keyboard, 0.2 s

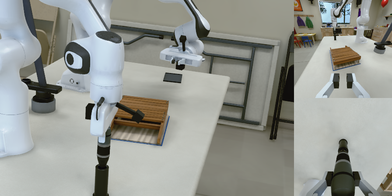R -78 549 1197, 0 100 0, -14 0 -99, 37. L 175 557 2056, -44 7 -90, -90 -1 44, 14. Camera 751, 3 34 94, 100 -8 0

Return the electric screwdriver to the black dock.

R> f3 s1 x35
